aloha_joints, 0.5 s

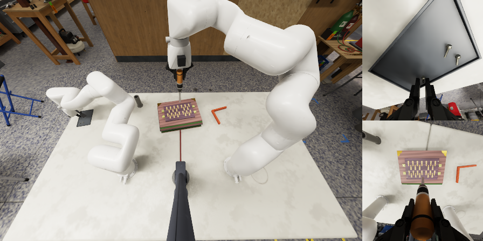R joints 28 5 15 82 -1 94 33, 422 1 404, -1 0 -100, 18 -98 -1, 31. L joints 13 76 -78 106 88 62 147, 456 781 31, 13 23 -96, -87 50 0, 10. Camera -91 -1 794, 53 -1 -85, -1 -100 0
[0.225, 1.330, -1.363, 1.843, 1.535, 1.084, 2.564, 0.11, 0.494, 0.093, 0.260, 1.425, -0.013, 1.635, 0.574, 0.35]

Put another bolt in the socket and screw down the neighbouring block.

[0.224, 1.329, -1.361, 1.843, 1.535, 1.083, 2.564, 0.00, 0.494, 0.094, 0.260, 1.421, -0.013, 1.638, 0.574, 0.00]
